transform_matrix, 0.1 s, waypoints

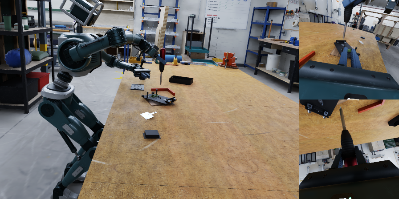R 555 -58 243, 79 14 -60, -18 98 0, 34. L 462 72 114, 37 -93 -5, -93 -37 -1, 12. Base. Camera 434 -1713 511, 3 95 -30, 100 -1 6
right matrix: -0.592 -0.175 0.786 0.555 -0.102 0.985 0.142 -0.058 -0.799 0.004 -0.601 0.243; gripper: 0.034
left matrix: 0.005 -0.928 0.372 0.462 -0.050 -0.371 -0.927 0.072 0.999 -0.014 -0.048 0.114; gripper: 0.012
base: 0.000 0.000 0.000

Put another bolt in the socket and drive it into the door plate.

right matrix: -0.591 -0.166 0.789 0.598 -0.098 0.986 0.134 -0.109 -0.801 0.002 -0.599 0.223; gripper: 0.000
left matrix: 0.007 -0.929 0.371 0.462 -0.049 -0.370 -0.928 0.071 0.999 -0.012 -0.048 0.114
